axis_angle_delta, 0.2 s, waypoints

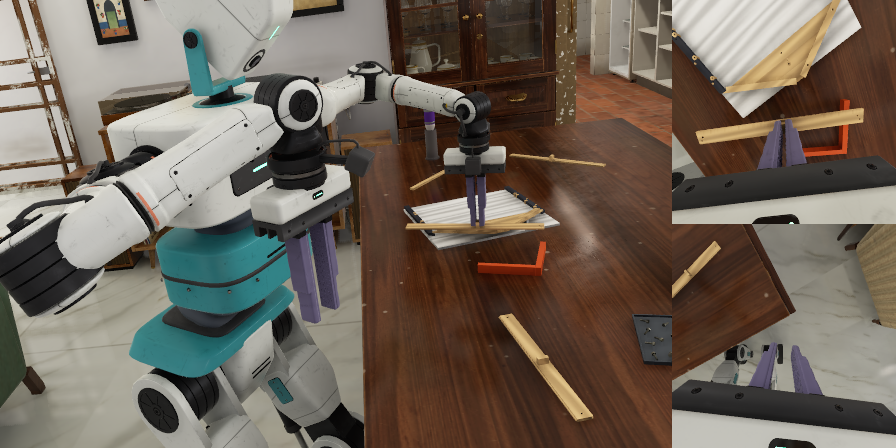R 375 -242 267, 0 0 -100, -16 -99 0, 27. L 330 484 82, 0 1 -100, 98 22 0, 7. Base. Camera 795 -831 663, -50 78 -37, 86 49 -13

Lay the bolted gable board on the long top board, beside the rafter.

right position: 0.0 0.0 0.0
left position: -1.1 5.2 0.1; rotation: 0.05 -0.02 1.00 8.5; gripper: 0.0
base: 0.0 0.0 0.0
